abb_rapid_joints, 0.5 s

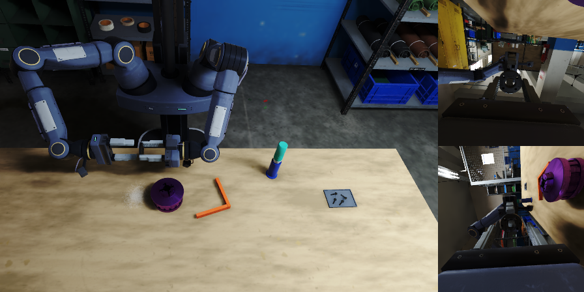R joints 43 61 40 87 35 67 -35, 512 -103 187, 0 100 -1, 0 -1 -100, 68. L joints -7 59 -9 89 85 78 33, 514 -62 185, -1 -100 -1, 100 -1 0, 48. Torso joints 479. Base. Camera 1146 90 987, -63 10 -77, 6 99 8
T_ROB_R: MoveAbsJ [42.9,60.6,40.2,86.5,35.2,67.0,-35.4], vmax, fine, tool0;
T_ROB_R: g_MoveTo 68.2;
T_ROB_L: MoveAbsJ [-7.4,59.1,-9.1,89.4,85.0,78.0,33.2], vmax, fine, tool0;
T_ROB_L: g_MoveTo 48.1;
Set_torso [478.9];
Set_base [0.0,0.0,0.0];

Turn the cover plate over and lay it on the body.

T_ROB_R: MoveAbsJ [41.9,45.1,32.1,89.3,23.7,66.4,-28.2], vmax, fine, tool0;
T_ROB_L: MoveAbsJ [-13.9,52.5,-19.1,87.5,74.3,70.9,44.4], vmax, fine, tool0;
T_ROB_L: g_MoveTo 40.2;
Set_torso [481.2];
